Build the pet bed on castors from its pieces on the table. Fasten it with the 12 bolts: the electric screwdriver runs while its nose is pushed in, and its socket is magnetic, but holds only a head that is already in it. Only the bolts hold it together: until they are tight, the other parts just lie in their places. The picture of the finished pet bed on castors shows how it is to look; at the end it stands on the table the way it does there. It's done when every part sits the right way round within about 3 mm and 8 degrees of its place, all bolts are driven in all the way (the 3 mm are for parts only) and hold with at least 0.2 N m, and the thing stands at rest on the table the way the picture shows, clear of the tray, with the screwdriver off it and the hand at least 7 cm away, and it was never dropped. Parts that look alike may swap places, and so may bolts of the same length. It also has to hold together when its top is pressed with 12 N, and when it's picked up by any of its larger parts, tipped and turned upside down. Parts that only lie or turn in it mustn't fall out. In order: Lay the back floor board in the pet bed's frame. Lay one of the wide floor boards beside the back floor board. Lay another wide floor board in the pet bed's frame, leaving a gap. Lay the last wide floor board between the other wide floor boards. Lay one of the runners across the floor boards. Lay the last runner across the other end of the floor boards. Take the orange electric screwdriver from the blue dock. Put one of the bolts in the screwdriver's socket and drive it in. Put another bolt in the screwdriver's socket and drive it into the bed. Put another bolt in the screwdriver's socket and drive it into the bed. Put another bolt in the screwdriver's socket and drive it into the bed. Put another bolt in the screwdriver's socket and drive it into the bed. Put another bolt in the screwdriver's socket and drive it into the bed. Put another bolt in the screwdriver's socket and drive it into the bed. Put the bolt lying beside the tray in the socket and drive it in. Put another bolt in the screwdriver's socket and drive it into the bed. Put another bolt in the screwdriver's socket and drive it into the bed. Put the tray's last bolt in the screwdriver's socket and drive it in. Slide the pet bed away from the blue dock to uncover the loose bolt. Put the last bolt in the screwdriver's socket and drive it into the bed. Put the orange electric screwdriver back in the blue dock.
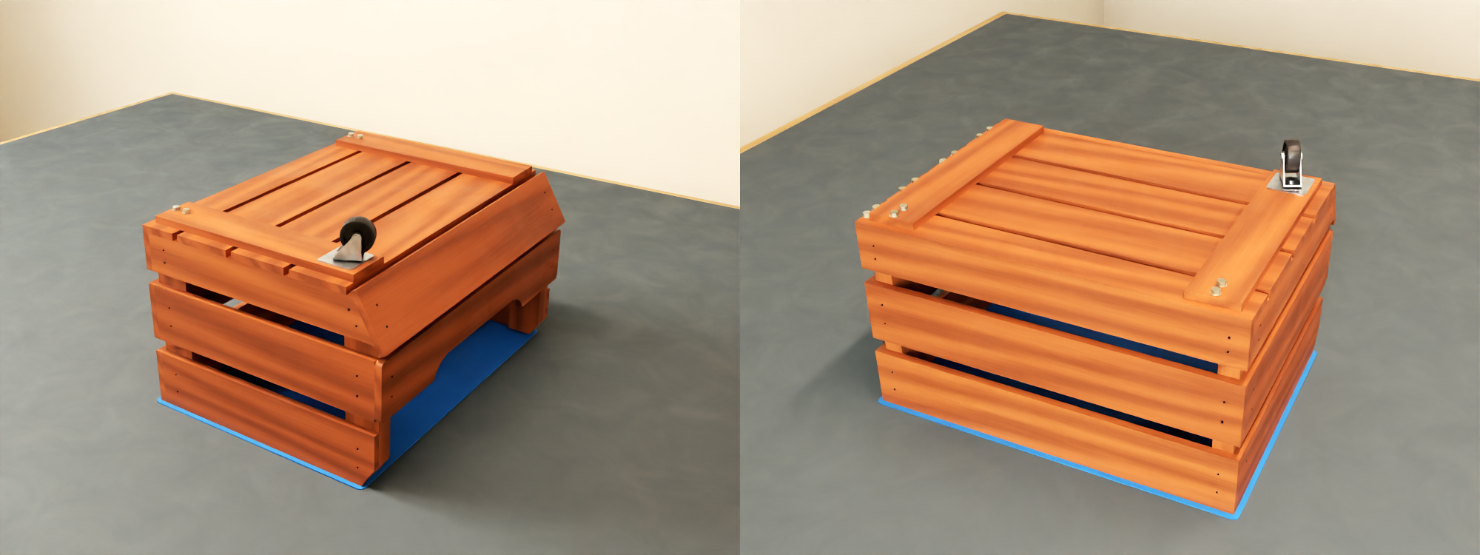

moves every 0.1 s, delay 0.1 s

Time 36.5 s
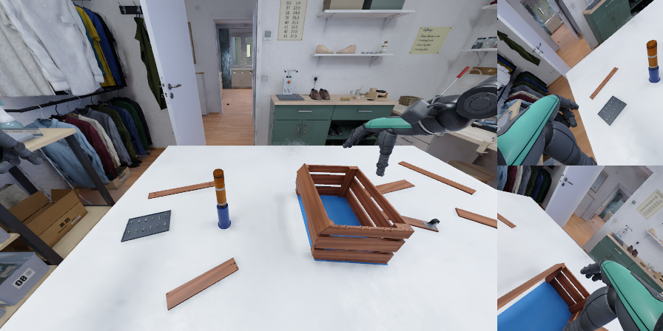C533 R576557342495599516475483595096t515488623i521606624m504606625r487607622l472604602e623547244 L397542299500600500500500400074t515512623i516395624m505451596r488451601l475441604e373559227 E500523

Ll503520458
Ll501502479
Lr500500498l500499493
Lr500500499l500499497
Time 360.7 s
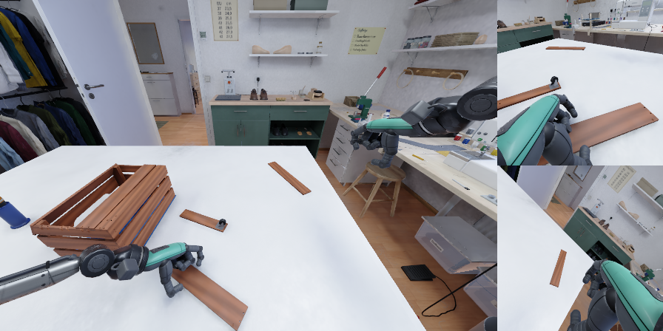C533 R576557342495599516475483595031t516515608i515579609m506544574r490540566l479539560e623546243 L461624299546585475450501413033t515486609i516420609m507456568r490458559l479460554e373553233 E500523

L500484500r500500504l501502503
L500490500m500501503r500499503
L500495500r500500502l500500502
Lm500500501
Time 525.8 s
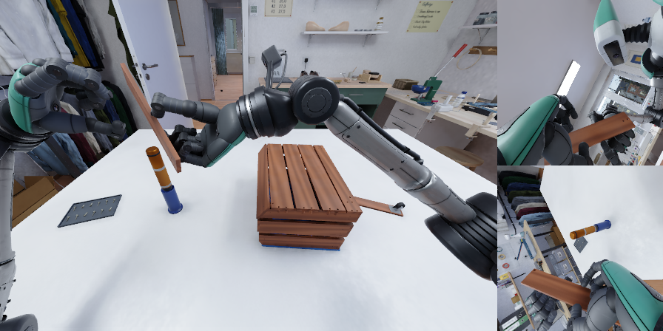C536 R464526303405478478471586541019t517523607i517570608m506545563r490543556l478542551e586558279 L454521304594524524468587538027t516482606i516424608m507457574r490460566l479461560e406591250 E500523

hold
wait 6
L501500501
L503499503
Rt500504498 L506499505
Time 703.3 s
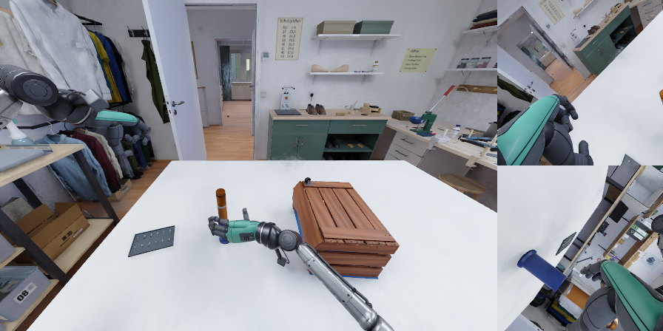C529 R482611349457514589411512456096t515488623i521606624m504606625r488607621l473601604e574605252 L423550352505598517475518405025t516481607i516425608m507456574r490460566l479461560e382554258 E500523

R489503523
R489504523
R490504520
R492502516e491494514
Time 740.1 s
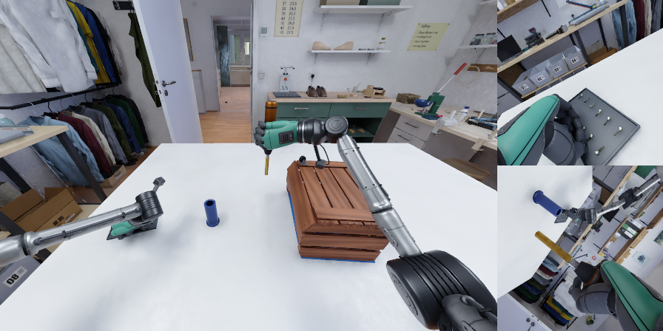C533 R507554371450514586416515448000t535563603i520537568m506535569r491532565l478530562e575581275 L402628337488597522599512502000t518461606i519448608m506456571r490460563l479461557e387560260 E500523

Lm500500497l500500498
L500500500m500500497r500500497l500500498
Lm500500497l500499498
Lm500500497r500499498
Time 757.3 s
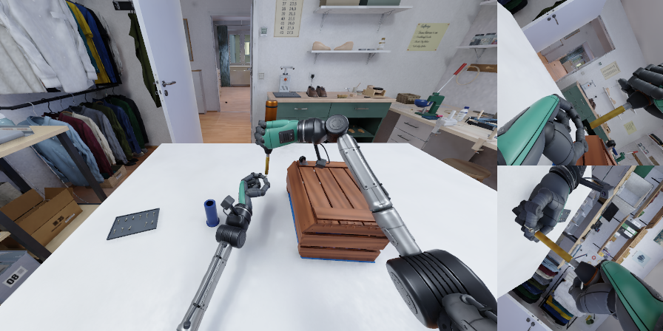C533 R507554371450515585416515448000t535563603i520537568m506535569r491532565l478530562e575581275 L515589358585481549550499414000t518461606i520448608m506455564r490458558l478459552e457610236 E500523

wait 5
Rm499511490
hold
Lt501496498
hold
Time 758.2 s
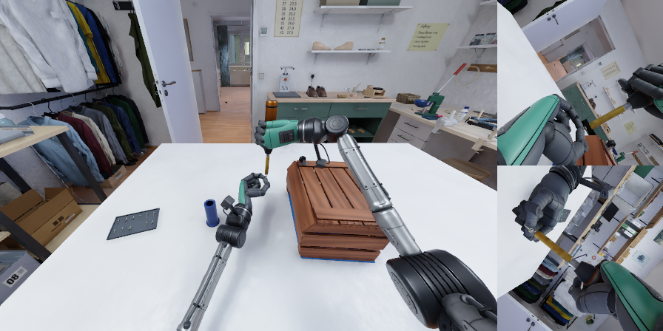C533 R507554371450515585416515448000t535563603i520537568m505535569r491532565l478530562e575581275 L515589358585481549550499414000t518461606i519448608m506455564r490458558l478459552e457610236 E500523

hold
hold
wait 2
Ri500509486 L500498499500500499500t501495497i501504498r500499499
Rr498510487 L500497498499500497500t501494497m500500499l500500499
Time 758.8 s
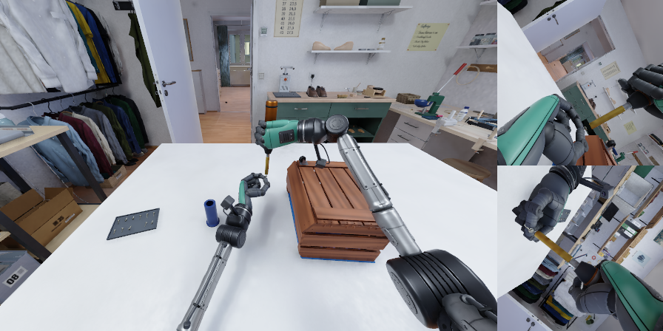C533 R507554371450515585416515448000t535563603i520537568m505535569r491532565l478530562e575581275 L515588358585481549550499414000t518461606i519448608m506455564r490458557l478459552e457610236 E500523

L501496498499500496500
L501496498500500496500r500499499
L501496499501500497500
L500497499501500498500i500505497
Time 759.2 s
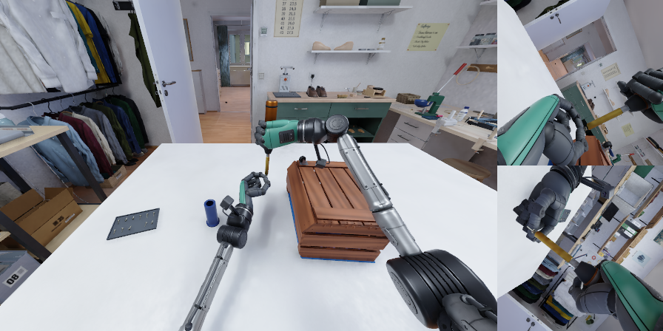C533 R507554371450515585416515448000t535563603i520537568m505535569r491532565l478530562e575581275 L515587358584477549550496414000t518460606i520448608m506455563r490457556l478459551e458610235 E500523

L500497500
L500497500500500499500
Rl500511485
L499498499
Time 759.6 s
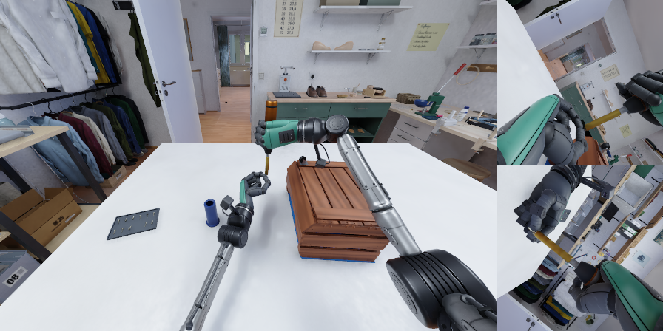C533 R507554371450515585416515448000t535563603i520537568m505535569r491532565l478530562e575581275 L515586358583475549550496413000t518460606i519448608m506455563r490457556l478459551e458610235 E500523

Rm499511491
Rl499511485 L500498498
hold
L502498499
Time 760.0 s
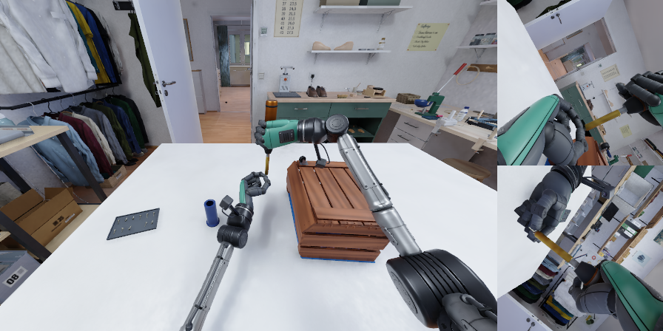C533 R507554371450515585416515448000t535563603i520537568m505535569r491532565l479531562e575581275 L515586357583475549550496414000t518460606i519448608m506455563r490457556l478459551e459610235 E500523

hold
L500498501
hold
L499498500t501495497
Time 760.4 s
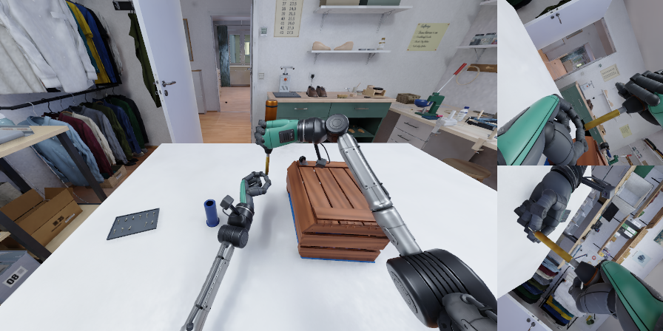C533 R507554371450515585416515448000t535563603i520537568m505535569r491532565l479531562e575581275 L515586358583475549550496414000t518460606i519448608m506455563r490457556l478459551e459610235 E500523

L499498499
Rm499511490 L500498499
L501498499
L501498499
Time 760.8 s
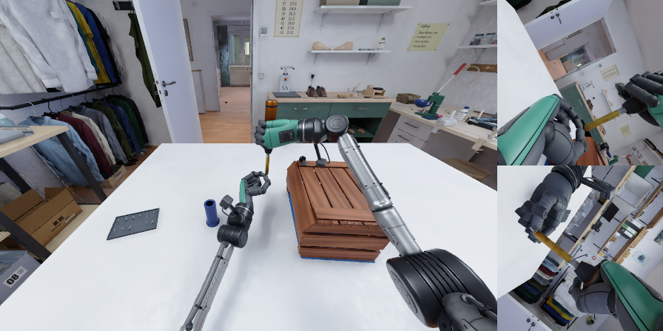C533 R507554371450515585416515448000t535563603i520537568m505535569r491532565l479531562e575581275 L515586357583475549550496414000t518460606i519448608m506455563r490457556l478459551e459610235 E500523

Rl498511485
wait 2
Rr499511487
Ri500509487
Rl499511485
Lt501492496i502508495
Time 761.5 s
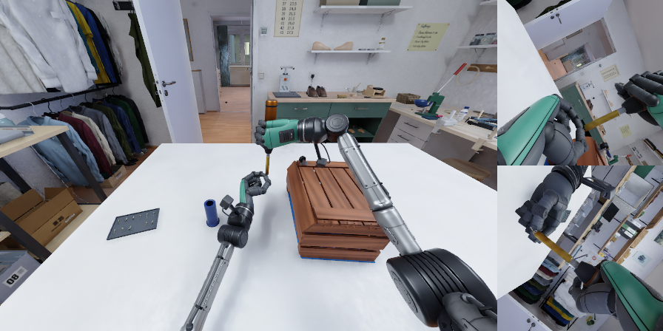C533 R507554371450515585416515448000t535563603i520537568m505535569r491532565l478530562e575581275 L515585357583475549550496414000t518460606i519448608m506455563r490457556l478459551e459610235 E500523

L500497499500500501500t502487492i503513491m500500501r500501501l501500501
L500496499t503483488i504517487r500501500l501500500
L500494499499500501500
L501494499499500501500t503483489m500500499r500499499
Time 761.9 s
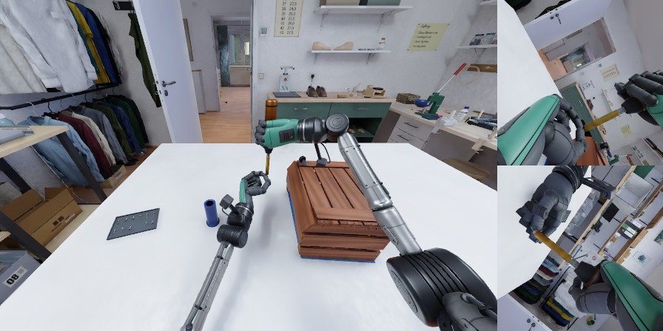C533 R507554371450515585416515448000t535563603i520537568m505535569r491532565l478530562e575580275 L515585357584476549550496414000t518460606i519448608m506456564r490458557l479459552e459610235 E500523

L501494499
L501494499l500499500
hold
Lm500499500e497500502
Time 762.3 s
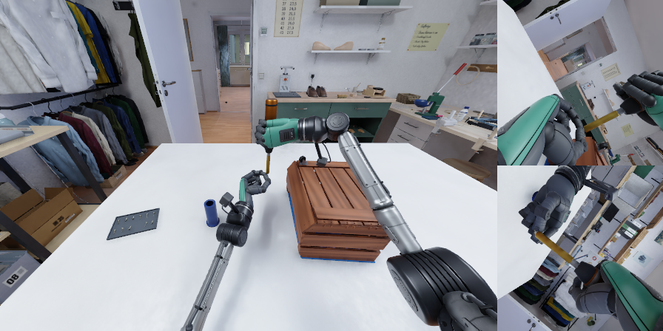C533 R507553371450516585416515448000t535563603i520537568m505535569r491532565l478530562e575580276 L515584357584477550550496414000t517460605i519448609m506456563r490457556l478458551e460610234 E500523

hold
Li504518486
L501497500
hold
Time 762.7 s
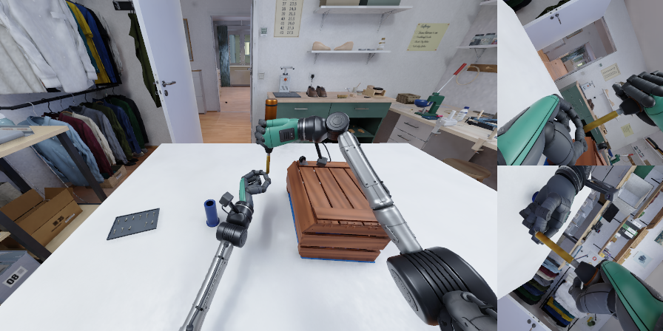C533 R507553371450516585416515448000t535563603i520537568m505535569r491532565l478530562e575580276 L515584357584477550550495414000t517459605i519448609m506455563r490457556l478458551e459610235 E500523

Rm500511491
hold
Lt503484490i503515489
Rl500511485 Li504516488
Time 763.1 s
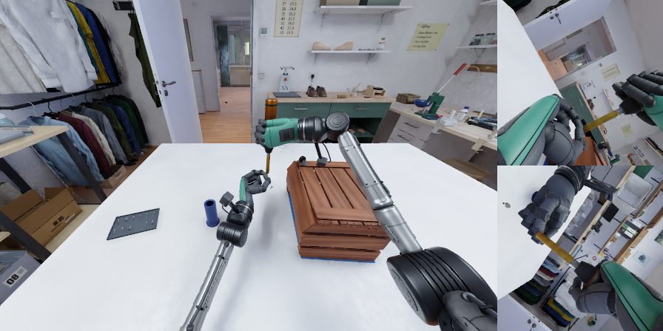C533 R507553371450516585416515448000t535563603i520537568m506535569r491532565l478530562e575580276 L515584357584477550550496414000t517458605i520450607m506455563r490457556l478458551e459610235 E500523

Li503515489
Li504516488
Rl499511485 Lt503485490
Lt503486491i503515489
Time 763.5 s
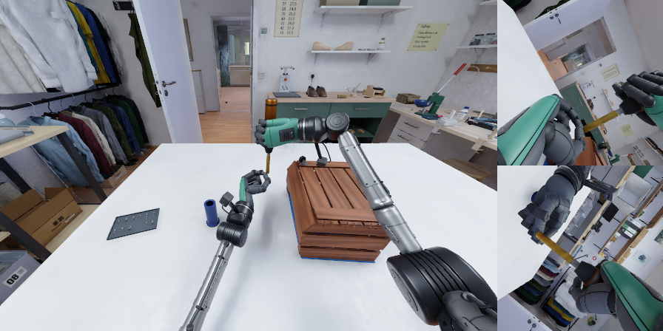C533 R507553371450516585416515448000t535563603i520537568m506535569r491532565l479531562e575580276 L515584357584477550550496414000t517457605i519450607m506455563r490457556l478458551e459610235 E500523

L500500500t503487492i503513491
L500502500t502489493i502511492
Rm499511490 L500504501501500499500t502490494i502510493
L500504501t502491495
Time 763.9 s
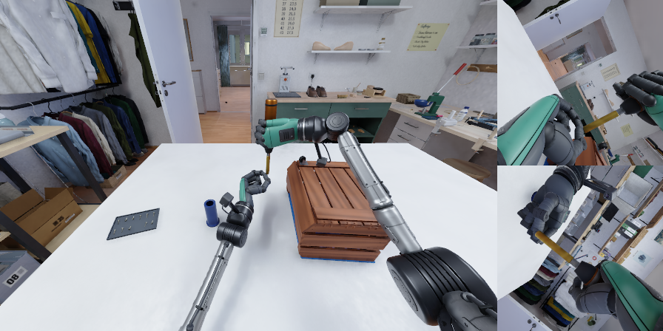C533 R507554371450516585416515448000t535563603i520537568m506535569r491532565l479531562e575580275 L515584357584477550550496414000t517457605i520450607m506455563r490457556l478458551e458610235 E500523

L500503501i502509494
L500503500t502492495
L500503500499500501500t502492496
L500504499499500502500
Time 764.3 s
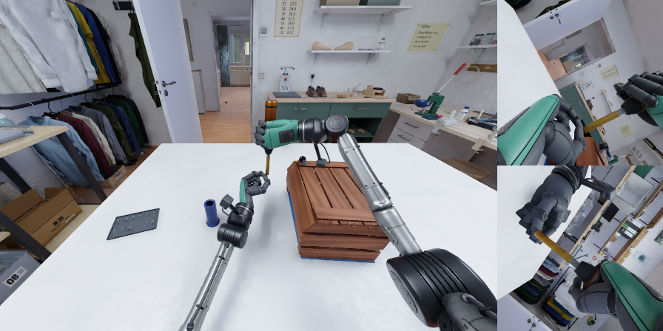C533 R507554371450515585416515448000t535563603i520537568m506535568r491532565l479531562e575581275 L515585358583475549550496413000t517458605i519450607m506455563r490457556l478458551e458610236 E500523

L499505499499500503500i502508495
Rl498511485 L499506499500500503500t502492496
Rr498510487 L499506500500500503500
L500505500501500504500
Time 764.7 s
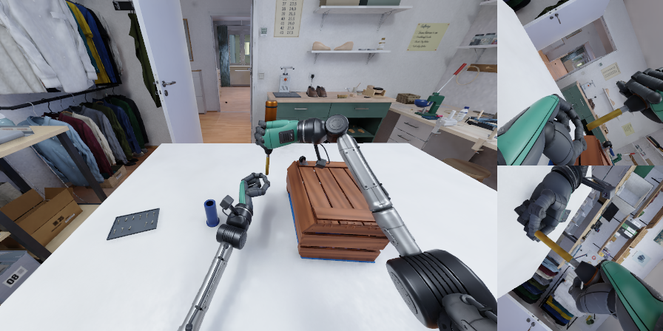C533 R507554371450515585416515448000t535563603i520537568m506535568r491532565l478530562e575581275 L515588357584479549550497413000t517458605i519450607m506455563r490457556l478458551e457610235 E500523

L500503500
hold
hold
hold
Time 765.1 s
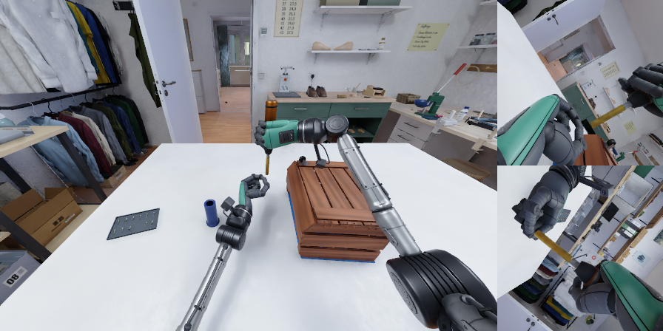C533 R507554371450515585416515448000t535563603i520537568m505535569r491532565l478531562e575581275 L515589358585481549550500413000t517458605i519450607m506455563r490457556l478458551e456610236 E500523

Ri501509487
Rl499511485
hold
hold
hold
hold
hold
Ri500509487
hold
hold
hold
hold
hold
Rm499511491
hold
hold
hold
hold
hold
hold
hold
hold
hold
hold
hold
Rm499511490r499511487
hold
hold
hold
hold
hold
hold
Rl500511485
hold
hold
Rl499511485
hold
hold
hold
hold
hold
hold
hold
Rl498511485
Ri500509488r498510487
hold
hold
hold
hold
hold
hold
hold
hold
hold
hold
hold
hold
Ri501509487
Rl499511485
hold
hold
hold
hold
hold
Rm500511491
hold
hold
hold
hold
Ri500509487
hold
hold
Rm499511490
hold
hold
hold
hold
hold
Rr499511487
hold
hold
hold
hold
hold
hold
hold
hold
hold
hold
Rl500511485
hold
Rm499511490
hold
hold
Rl499511485
hold
Rr498510487
hold
Rl498511486
hold
hold
hold
hold
hold
hold
Rm499511491
hold
hold
hold
Rl499511485
hold
hold
hold
Rm499511490
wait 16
L500496499
L501489499
L501478499
L500468500e495499508
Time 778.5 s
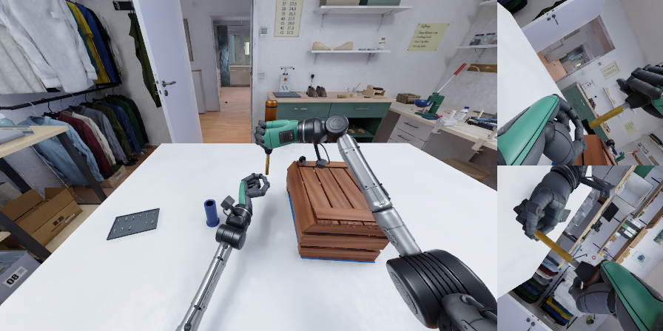C533 R507554371450515585416515448000t535563603i520537568m505535569r491532565l478531562e575581275 L515586357585481549550499413000t517458605i519450607m506455563r490457556l478458551e457610236 E500523

Rm500511490 L500467499
L500468499
Rr499511487 L500472499
L500477500t502493496
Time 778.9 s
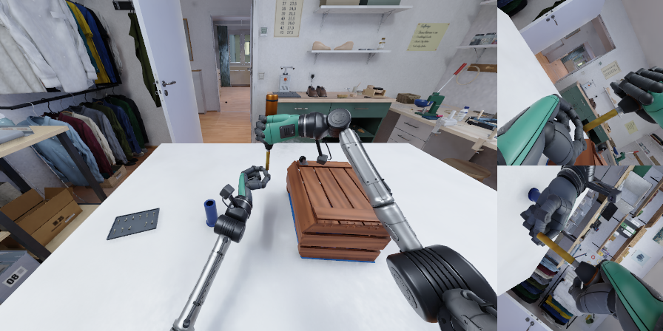C533 R507549371450516585416514448000t535563603i520537568m506535569r491532564l478530562e575578277 L515579357585483550550498414000t517458605i519450608m506455563r490457556l478458551e455610238 E500523

hold
L500480501
hold
Lt502492496
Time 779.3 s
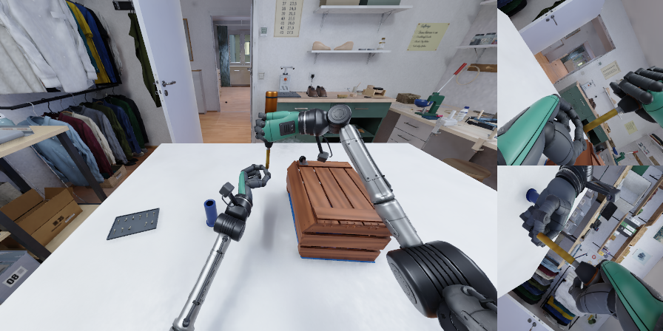C533 R507549371451518585416513448000t535563603i520537568m506535568r491532565l478530562e575578277 L515579357585483550550498414000t517458605i519450608m506455563r490457556l478458551e455610238 E500523

Li502509494
Li502508495
Lt505503503i499495502m500501504r500502503l501502503
Lm500502507r500502506l501502505 B500508500
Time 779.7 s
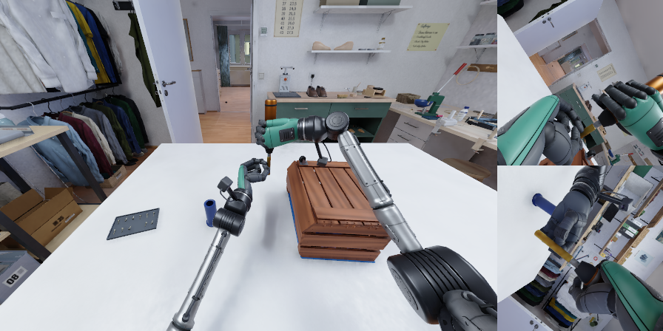C533 R508554371450517585416515448000t535563603i520537568m506535568r491532564l478530562e575580275 L515573357585480549550500413000t512454603i520454605m506455563r490457556l478458551e455609239 E500523

R498498499501500501500 Lt505503503i499495502m500502508r500502507l501502506 B500522500
Rl500511485 Lm500500506r500501505l500501505 B500537500
Rm499511491 Lm500500504r500501504 B500548500
Lm500500503 B500553500
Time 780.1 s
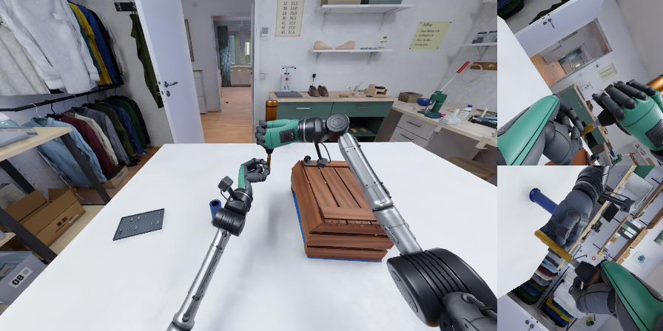C533 R507554371450515585416515448000t535563603i520537568m506535568r491532564l479531562e571580275 L515573357585481549550500413000t512454603i520453606m507457571r490459564l479461558e451609239 E500523

R498499499i501509488l499511485 Ll500500501 B500551500
B500544500
B500533500
R502499499 B500518500
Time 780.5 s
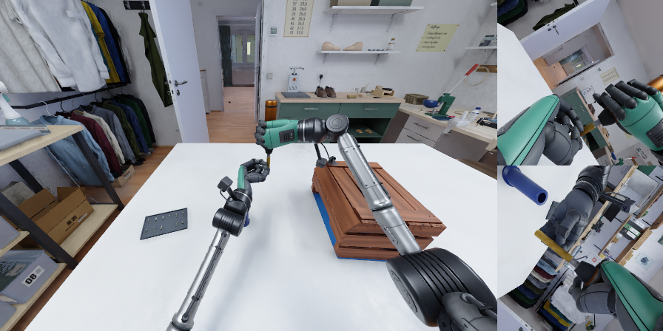C533 R508554371450515585416516448000t535563603i520537568m506535568r491532564l479531562e574580275 L515573357585480549550500413000t512454603i520453606m507457573r490460565l479461559e455609239 E500523

hold
hold
hold
hold
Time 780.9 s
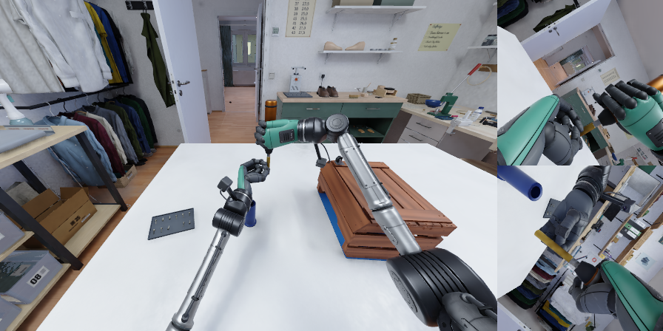C533 R507554371450515585416516448000t535563603i520537568m506535568r491532564l479531562e574580275 L515573357585481549550500413000t512454603i520453606m507457573r490460566l479461559e454609239 E500523

hold
hold
hold
Rl498511485
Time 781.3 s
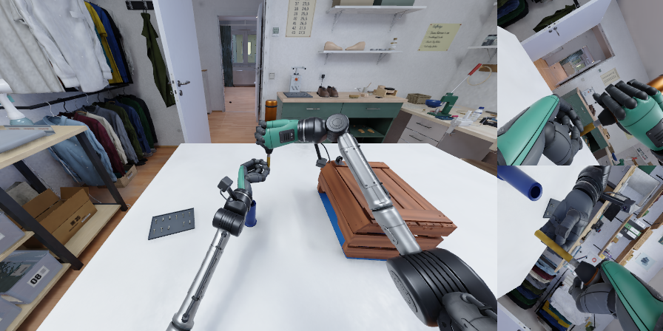C533 R507554371450515585416516448000t535563603i520537568m506535568r491532564l479531562e575580275 L515573357585481549550500413000t512454603i520453606m507457573r490460566l479461559e455609239 E500523

hold
hold
R500499499499500500500 L500499499500500500500
R500499499
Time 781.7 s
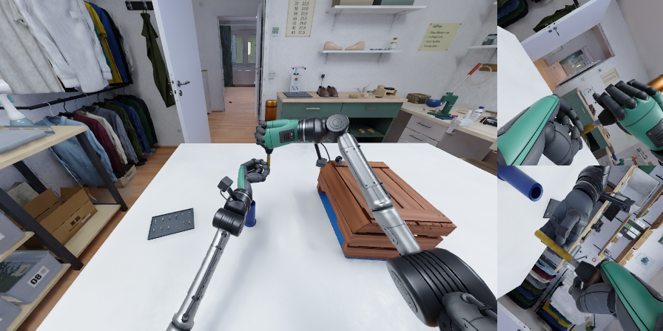C533 R507554371450515585416516448000t535563603i520537568m506535568r491532564l478530562e575580275 L515573357585481549550500413000t512454603i520453606m507457573r490460566l479461559e455609239 E500523

Ri500509488 L500501500
hold
hold
hold
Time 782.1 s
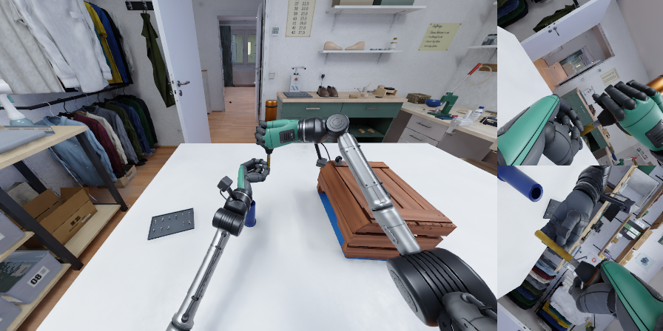C533 R507554371449515585416516447000t535563603i520537568m506535569r491532565l478530562e575580275 L515573357585481549550500413000t512454603i520453606m507457573r490460566l479461559e455609239 E500523

Rl499511485
hold
E494507
E476526
E454548
E443559
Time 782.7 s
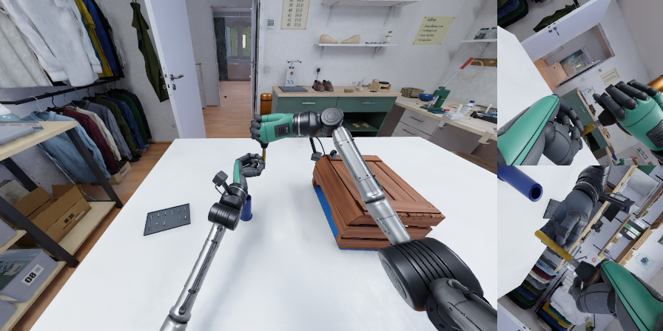C538 R496552371443515581421516441000t535563603i520537568m506535569r491532564l478530562e571578281 L505571359581481555556500417000t512454603i520453606m507457573r490460566l479461559e454607236 E496528

E453549
hold
Rr498510487
hold
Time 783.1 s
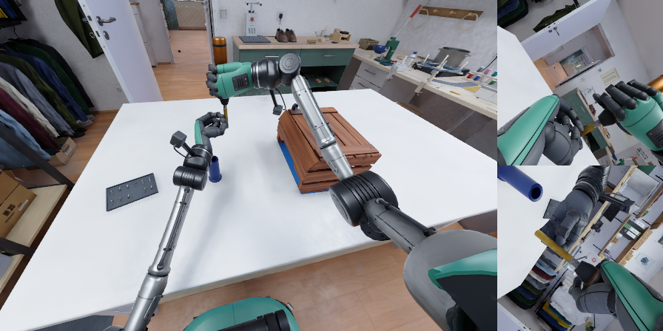C547 R473548371431515571431516430000t535563603i520537568m506535569r491532564l478530562e561574293 L483567359571481567569500427000t512454603i520453606m507457573r490460566l479461559e452603231 E487537

hold
hold
hold
Rl500511485
hold
hold
hold
hold
hold
Rl499511485
hold
Ri501509488
hold
hold
hold
hold
hold
Rl498511486
hold
hold
Rm499510490
hold
Rr499511487
hold
hold
Ri500509487
Rl499511485
hold
hold
hold
hold
hold
Rm499511491
hold
hold
hold
Rl500511485
hold
Ri501509487
hold
Rl499511485
hold
hold
hold
hold
Rr498510487
Rm500511490
hold
hold
hold
hold
Rl498511485
hold
hold
hold
hold
hold
Rm499511491
hold
hold
Ri500509487
hold
Rl499511485
hold
hold
Rr499511487
hold
hold
hold
Rl500511485
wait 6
Rl499511485
Rm499511490
Rr498511487
hold
hold
hold
hold
Rl498511486
hold
hold
hold
hold
hold
Ri501509487
hold
hold
Rl499511485
hold
hold
hold
hold
hold
Rl500511485
hold
L500499499
L499499498
L497500496t504505503i499495502e493501498
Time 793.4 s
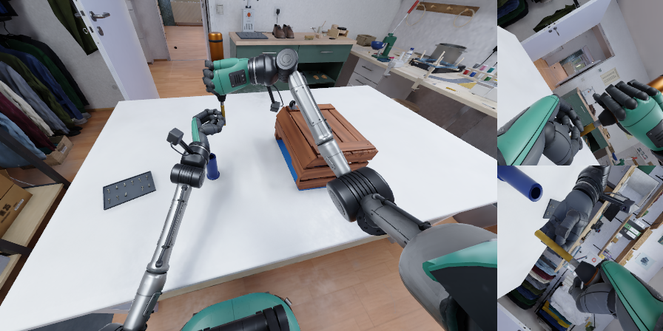C547 R472548371431515571431516429000t535563603i520537568m505535568r491532564l479531562e560574294 L482567359571481568569500428000t512454603i520453606m507457573r490460566l479461559e452603230 E486537

L495500494t504504503i499496502
L492499492t503509503i498490502
L489499489t503510503i498489502e483503493
Rl499511486 L487499488
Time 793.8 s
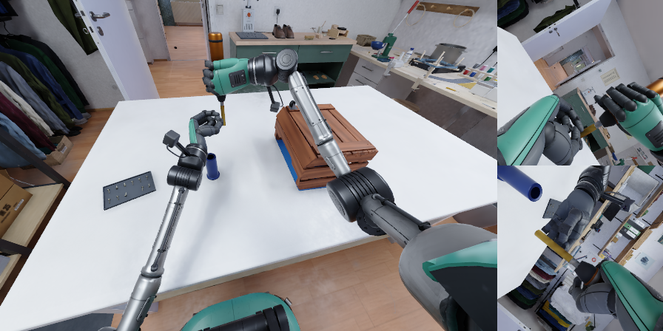C547 R472548371431515571431515429000t535563603i520537568m505535568r491532564l479531562e560574294 L480567357571481568569500428000t512455603i520452605m507457573r490460566l479461559e447604228 E486537

Rm500511491 L486499487
L489499489t505506502
R500499500500500499500 L493500493
L497499497t502501500
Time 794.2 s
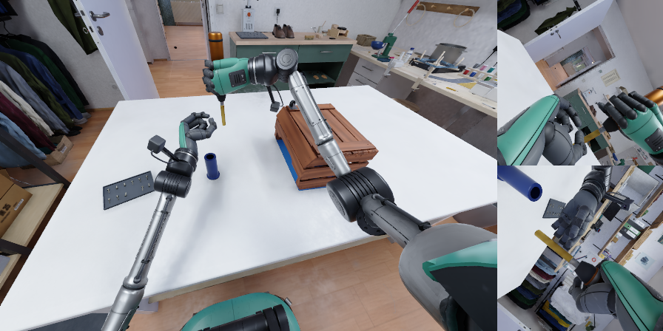C547 R472548371431515571431515429000t535563603i520537568m506536569r491532564l479531562e560574294 L475567352571481568569500428000t516464606i518442608m507457574r490460566l479461559e442605224 E486537

hold
L500499499
R501498499l498511486
Ri500509487
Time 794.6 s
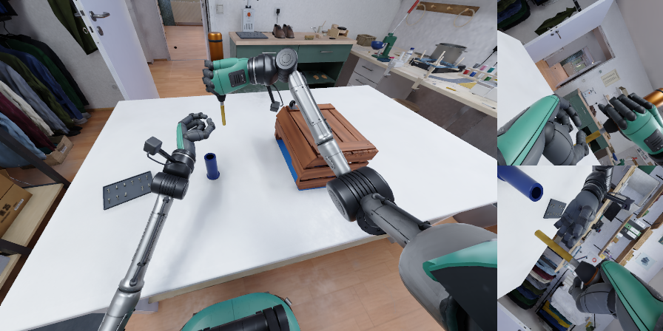C547 R472548371431515571431516429000t535563603i520537568m506536569r491532564l478531562e560574294 L474567352571481568569500428000t517465606i518442608m507457574r490460566l479461559e441605224 E486537

hold
hold
hold
Rr499511487
R500499499
Rm499510490
hold
Rl499511485
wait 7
Rl500511486
Rm499511491
hold
hold
Rr498511487
hold
hold
hold
Rl499511486
hold
hold
hold
hold
hold
hold
Rl498511486
hold
hold
hold
hold
hold
Ri501509487
hold
Rl499511485
hold
hold
hold
hold
hold
Rm500510490
Rl500511485
hold
hold
hold
L500501499
Rl499511486 L500503499
